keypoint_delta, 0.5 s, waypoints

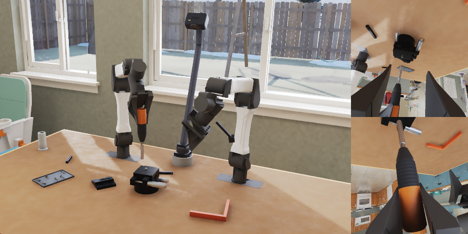R -124 437 1423, 25 70 -67, 94 -1 34, 36. L 83 503 1343, -58 79 18, -30 0 -95, 64. Camera 728, 1 28 96, 100 -2 0

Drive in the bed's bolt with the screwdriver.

R513517497515502505495502501 L500500500500500500500500500
